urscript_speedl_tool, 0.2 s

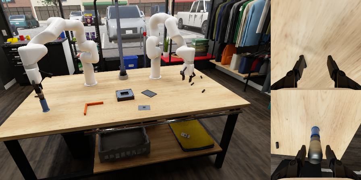R -679 447 954, 0 100 -1, 31 0 -95, 52. L 453 575 1323, -1 100 -1, -67 0 74, 60. Camera 629, -2 45 89, 100 4 0

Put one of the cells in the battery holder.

speedl(in_tool([-0.027, -0.019, -0.150, 0.04, 0.01, 0.04]), a=5) # right
rq_move(106) # right
speedl(in_tool([0.009, -0.050, -0.034, 0.04, 0.16, -0.63]), a=5) # left
rq_move(84) # left
